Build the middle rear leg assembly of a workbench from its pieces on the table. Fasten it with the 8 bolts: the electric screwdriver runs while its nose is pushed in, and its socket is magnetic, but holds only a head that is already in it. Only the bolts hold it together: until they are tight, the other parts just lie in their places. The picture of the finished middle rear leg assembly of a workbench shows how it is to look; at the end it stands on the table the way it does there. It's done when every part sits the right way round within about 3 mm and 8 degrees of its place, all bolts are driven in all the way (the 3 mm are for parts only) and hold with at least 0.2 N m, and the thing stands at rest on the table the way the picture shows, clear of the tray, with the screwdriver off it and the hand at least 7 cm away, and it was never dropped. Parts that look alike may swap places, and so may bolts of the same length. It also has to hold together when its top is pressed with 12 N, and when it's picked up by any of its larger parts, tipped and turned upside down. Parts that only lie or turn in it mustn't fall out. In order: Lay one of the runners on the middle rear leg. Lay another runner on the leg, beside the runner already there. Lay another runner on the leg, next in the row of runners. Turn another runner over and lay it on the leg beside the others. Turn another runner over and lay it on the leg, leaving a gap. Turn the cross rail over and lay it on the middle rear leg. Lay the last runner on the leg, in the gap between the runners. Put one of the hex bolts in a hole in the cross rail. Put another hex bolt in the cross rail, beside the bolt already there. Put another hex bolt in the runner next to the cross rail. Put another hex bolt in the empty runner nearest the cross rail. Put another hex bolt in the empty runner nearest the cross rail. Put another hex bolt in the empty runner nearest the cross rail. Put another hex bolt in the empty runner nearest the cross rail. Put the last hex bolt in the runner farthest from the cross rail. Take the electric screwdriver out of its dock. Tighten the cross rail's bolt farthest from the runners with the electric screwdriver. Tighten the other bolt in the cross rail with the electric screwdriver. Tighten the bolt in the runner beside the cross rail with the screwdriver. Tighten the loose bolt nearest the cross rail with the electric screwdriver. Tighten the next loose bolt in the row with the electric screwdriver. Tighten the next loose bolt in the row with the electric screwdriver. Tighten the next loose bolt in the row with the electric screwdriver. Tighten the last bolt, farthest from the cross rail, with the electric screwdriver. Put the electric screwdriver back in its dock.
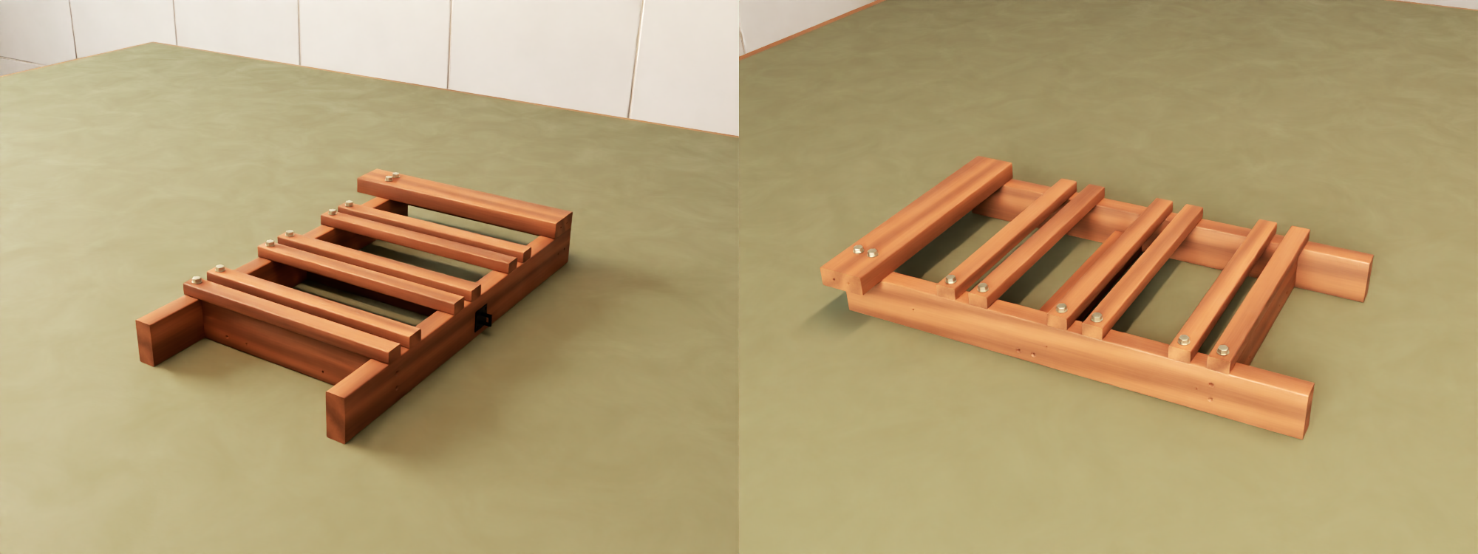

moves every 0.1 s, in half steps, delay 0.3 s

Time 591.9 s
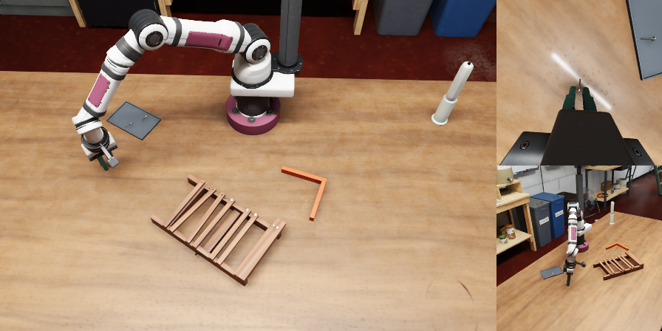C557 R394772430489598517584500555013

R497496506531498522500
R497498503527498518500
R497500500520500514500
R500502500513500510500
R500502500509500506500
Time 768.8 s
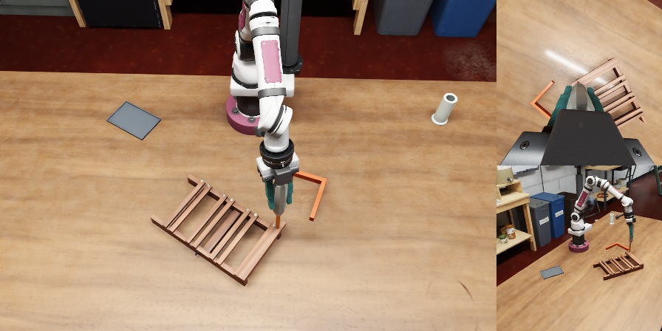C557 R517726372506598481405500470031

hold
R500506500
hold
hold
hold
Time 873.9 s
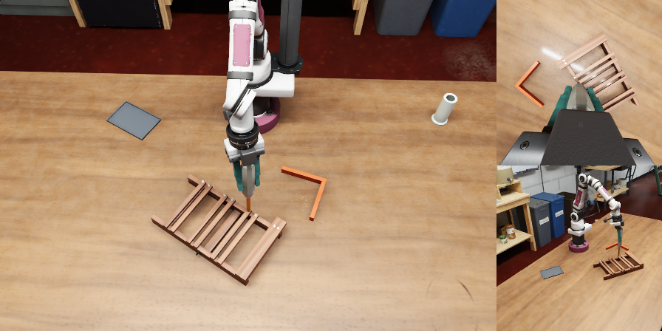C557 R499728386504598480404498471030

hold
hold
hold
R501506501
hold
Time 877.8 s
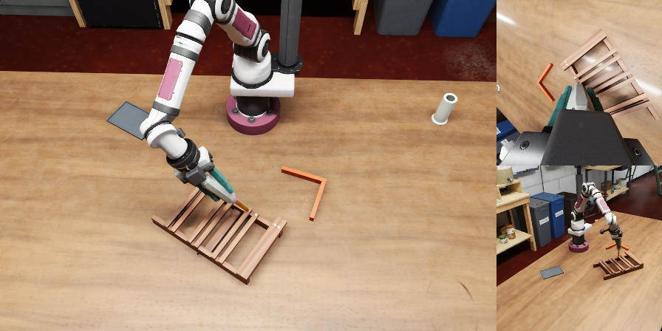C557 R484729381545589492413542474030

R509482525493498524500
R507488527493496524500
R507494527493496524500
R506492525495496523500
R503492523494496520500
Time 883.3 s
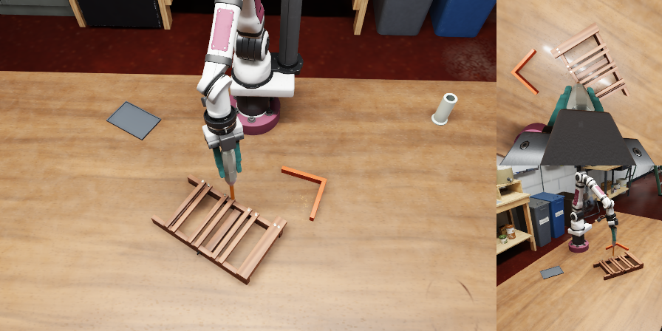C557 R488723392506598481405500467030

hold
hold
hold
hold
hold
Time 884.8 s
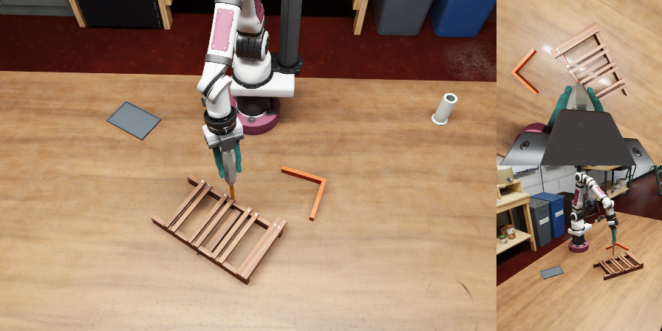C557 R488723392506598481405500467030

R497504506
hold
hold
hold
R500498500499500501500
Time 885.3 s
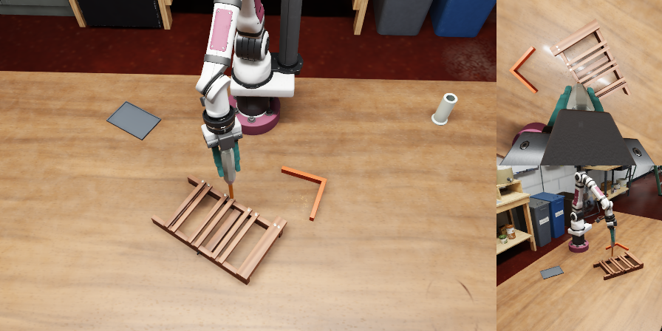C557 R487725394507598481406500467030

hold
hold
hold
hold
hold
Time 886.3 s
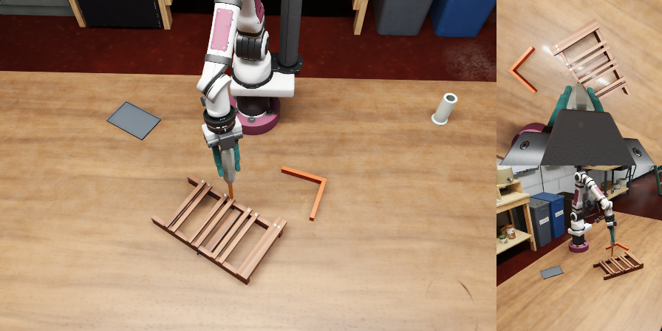C557 R487725394506598480405499467030

R500504500
hold
R500500500
hold
hold
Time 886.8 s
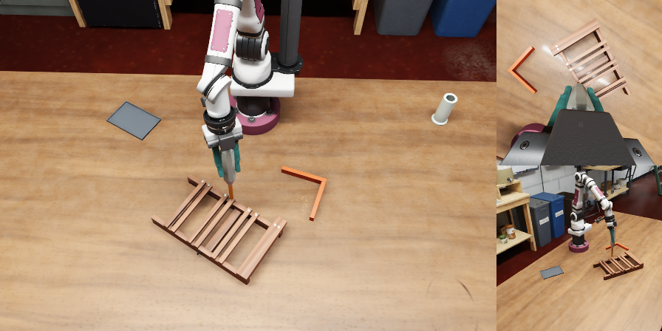C557 R487726394506598480405499467030

R501500499
R501502499
R501504499
hold
R500504500
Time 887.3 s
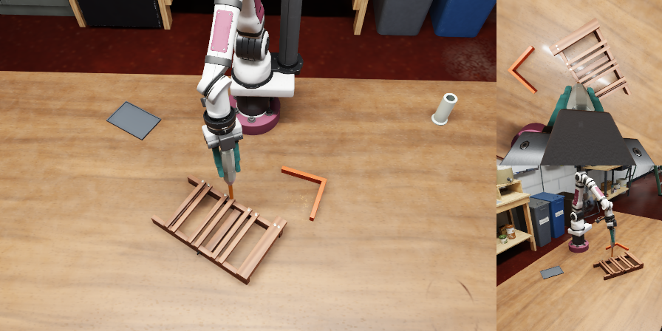C557 R488726394506598481405499467030

R500504500
hold
hold
R500504500
R500506500
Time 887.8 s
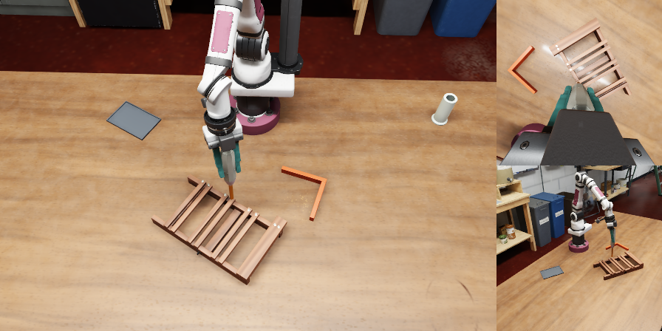C557 R488726394506598481405499467030

hold
hold
R500506500
hold
R500504500
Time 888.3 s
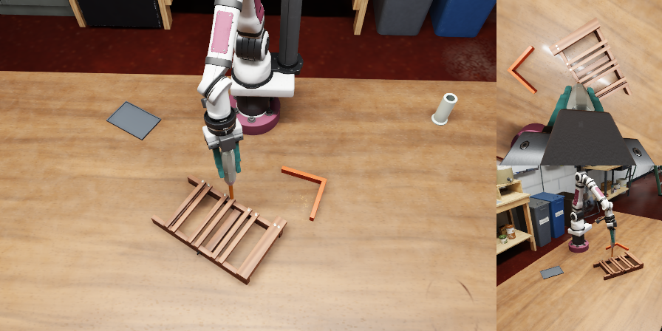C557 R488726394506598481405499467030

hold
R500504500
R500506500
hold
hold
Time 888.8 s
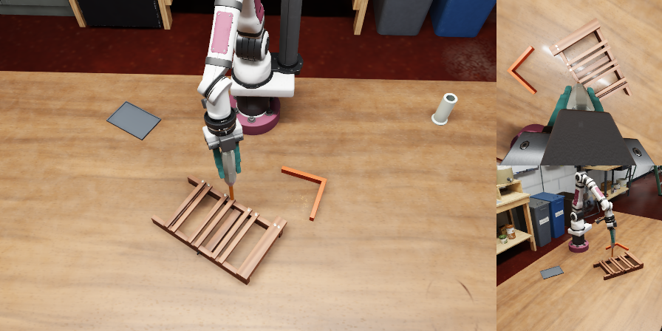C557 R488727394506598480405499467030

hold
R499506499
hold
hold
R499506501
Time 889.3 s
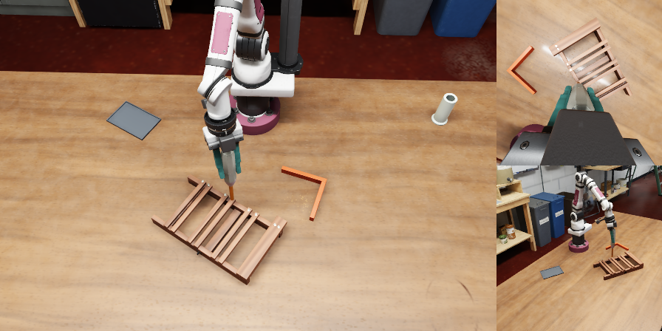C557 R488727394506598480406499467030

hold
hold
hold
hold
hold
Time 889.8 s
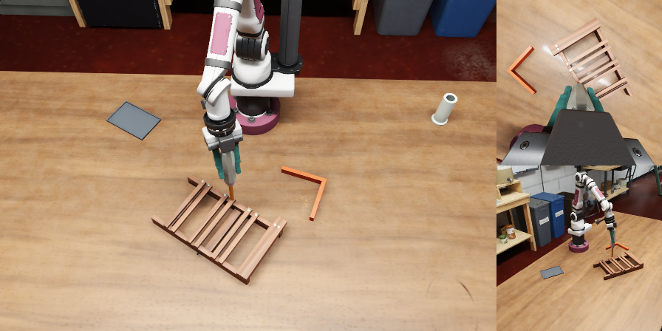C557 R488727394506598480406500467030

hold
hold
hold
hold
hold
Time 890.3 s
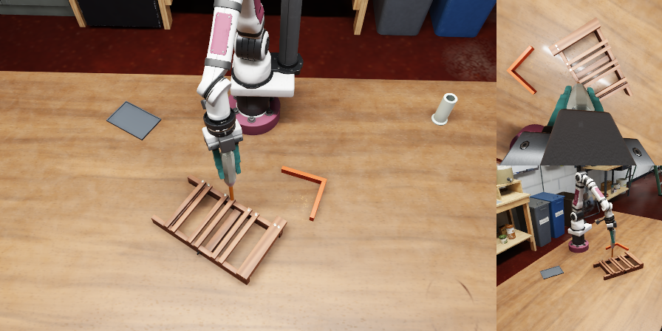C557 R488727394506598480406500467030

hold
hold
hold
hold
hold
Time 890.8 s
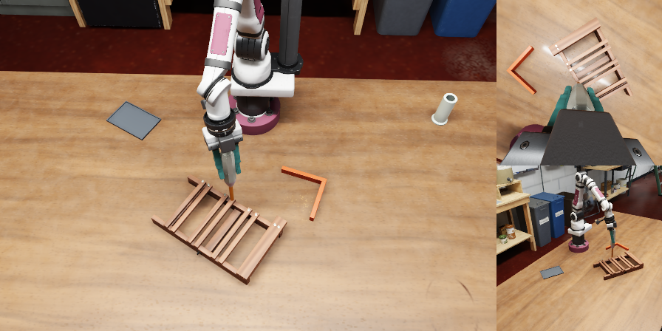C557 R488727394506598480406500467030

hold
hold
hold
hold
hold
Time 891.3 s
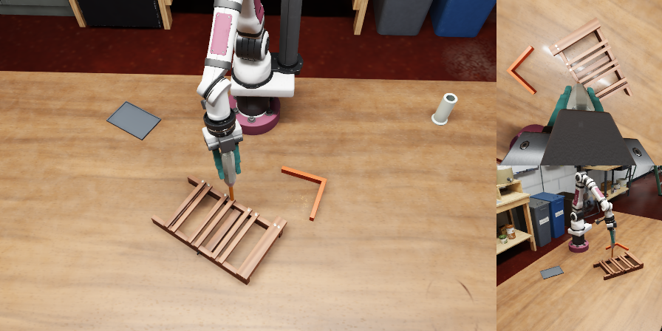C557 R488727394506598480406500467030

hold
hold
hold
hold
hold
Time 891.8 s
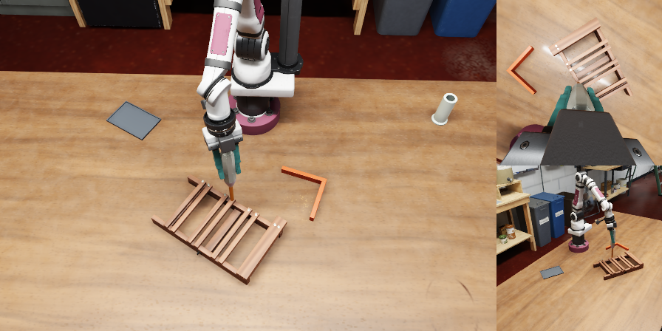C557 R488727394506598480406500467030

hold
hold
hold
hold
hold
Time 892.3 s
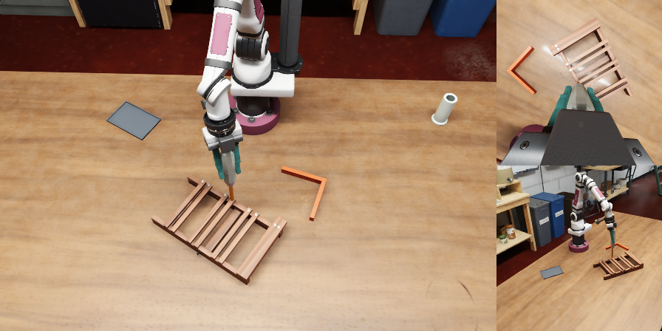C557 R488727394506598480406500467030

hold
hold
hold
hold
hold
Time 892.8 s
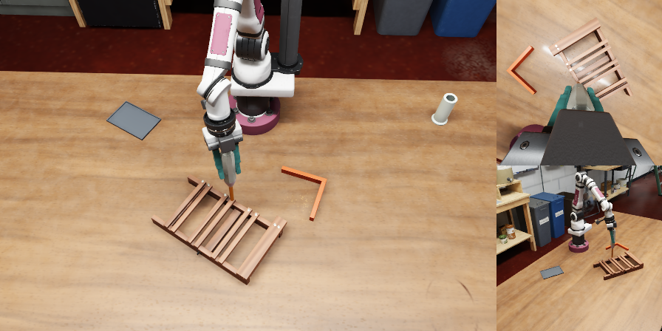C557 R488727394506598480406500467030

hold
hold
hold
hold
hold
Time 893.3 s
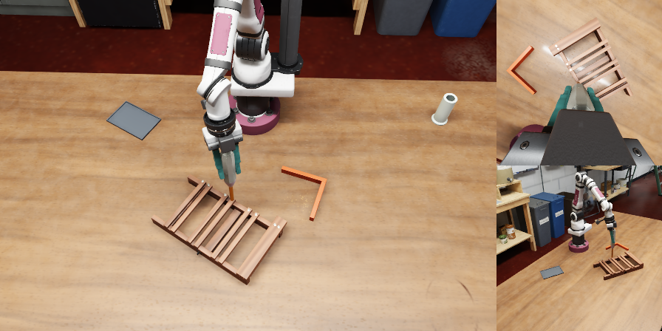C557 R488727394506598480406500467030

hold
hold
hold
hold
hold
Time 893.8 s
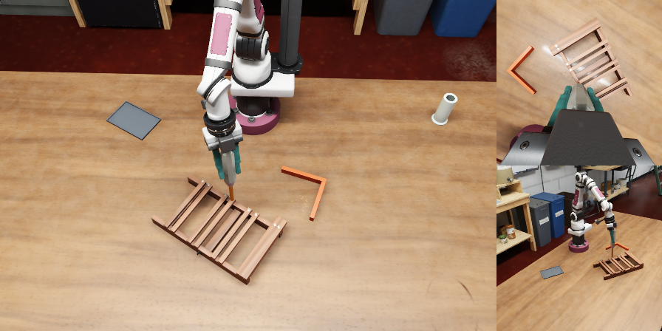C557 R488727394506598480406500467030

hold
hold
hold
hold
hold
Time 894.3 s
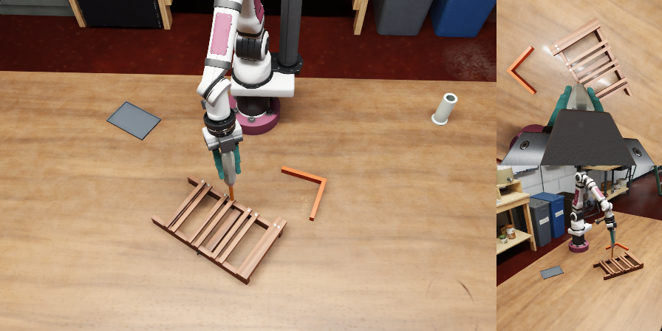C557 R488727394506598480406500467030

hold
hold
hold
hold
hold
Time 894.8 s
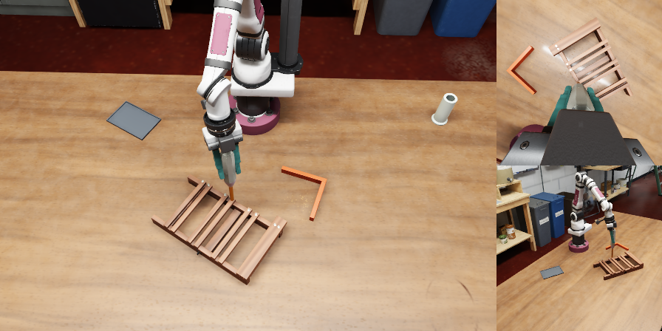C557 R488727394506598480406500467030

hold
hold
hold
hold
hold
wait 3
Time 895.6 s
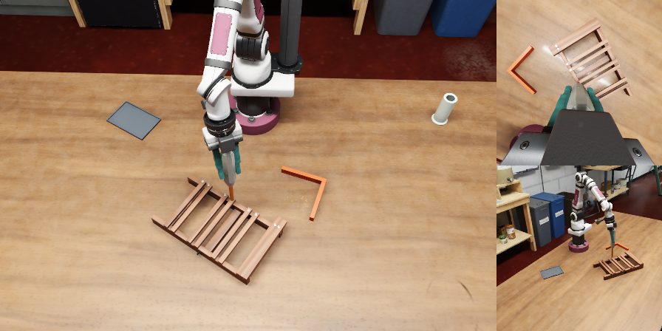C557 R488727394506598480406500467030

hold
hold
hold
hold
hold
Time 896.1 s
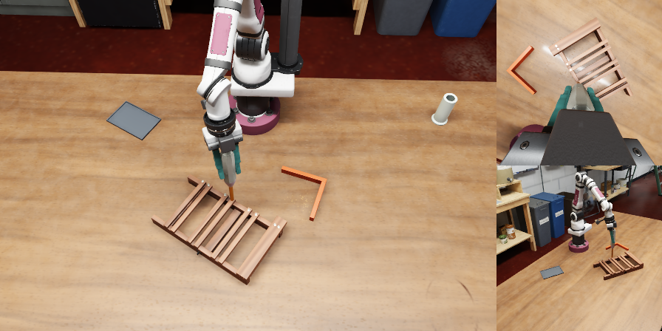C557 R488727394506598480406500467030

hold
hold
hold
hold
hold
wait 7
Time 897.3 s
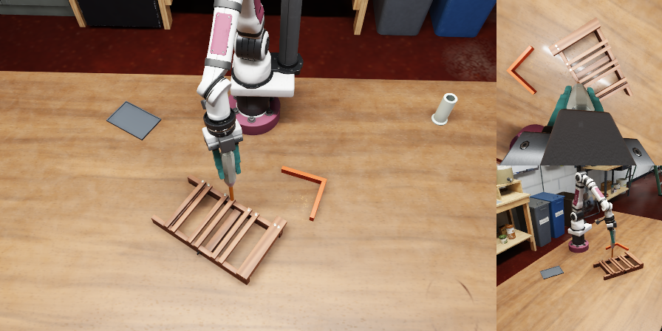C557 R488727394506598480406500467030

hold
hold
hold
hold
hold
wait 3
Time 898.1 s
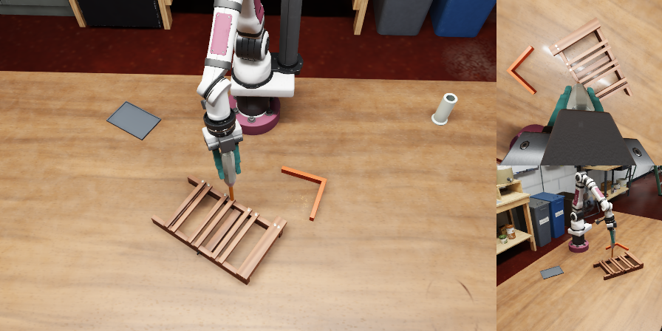C557 R488727394506598480406500467030

hold
hold
hold
hold
hold
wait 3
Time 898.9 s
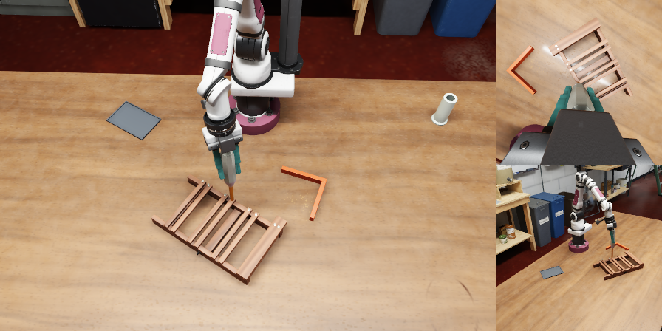C557 R488727394506598480406500467030

hold
hold
hold
hold
hold
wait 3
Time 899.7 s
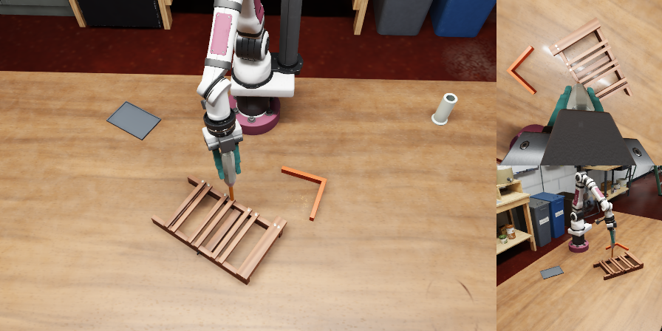C557 R488727394506598480406500467030

hold
hold
hold
hold
hold
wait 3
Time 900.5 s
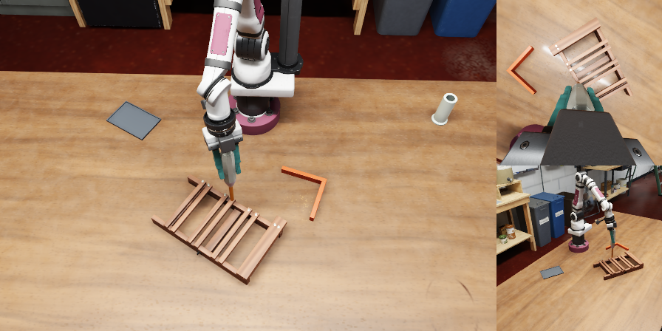C557 R488727394506598480406500467030

hold
hold
hold
hold
hold
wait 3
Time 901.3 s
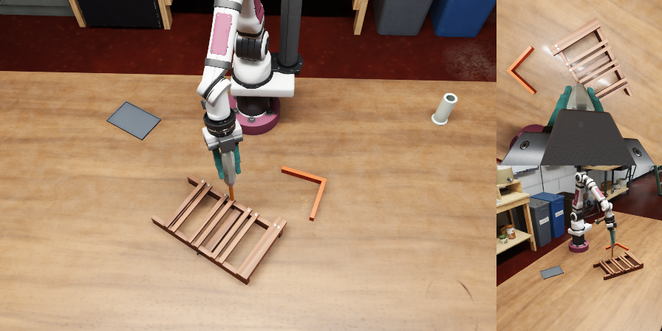C557 R488727394506598480406500467030

hold
hold
hold
hold
hold
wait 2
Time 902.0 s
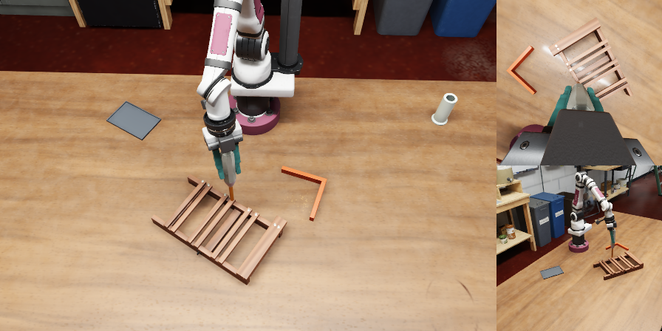C557 R488727394506598480406500467030

hold
hold
hold
hold
hold
hold
